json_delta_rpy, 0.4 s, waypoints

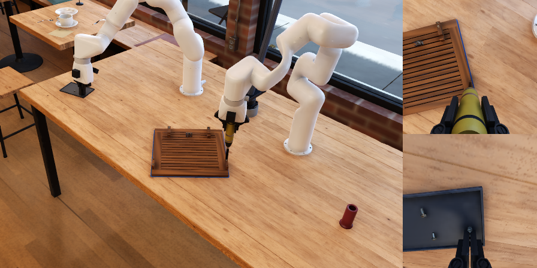R 503 -668 30, 17 4 -99, -22 98 0, 2. L 393 188 210, -21 -14 -97, -52 85 -1, 33. Camera 1456 942 1137, -61 -52 -60, -68 73 6

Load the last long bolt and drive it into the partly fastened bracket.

{"right": {"position": {"x": 0.2, "y": 1.9, "z": 29.6}, "rotation": {"roll": -0.3, "pitch": 0.0, "yaw": 1.5}, "grip": 0.00}, "left": {"position": {"x": 0.1, "y": -0.1, "z": -5.2}, "grip": 0.00}}
